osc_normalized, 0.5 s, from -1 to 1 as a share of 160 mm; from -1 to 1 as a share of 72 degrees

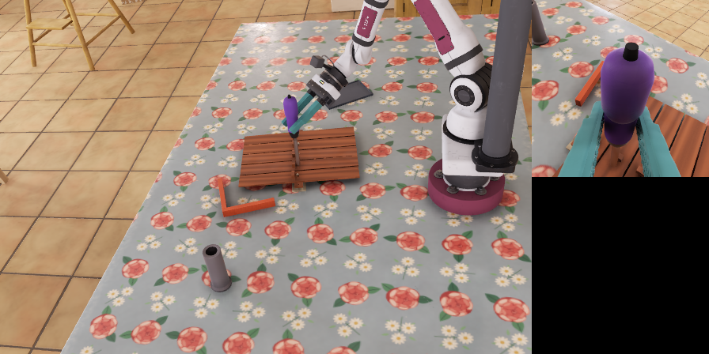R 419 -52 151, 66 54 -52, 63 -77 -1, 29. Camera 111 1071 959, 26 -73 -64, -97 -22 -14

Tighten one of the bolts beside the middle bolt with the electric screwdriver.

[-0.001, -0.003, -0.023, -0.006, 0.000, 0.003, 0.51]
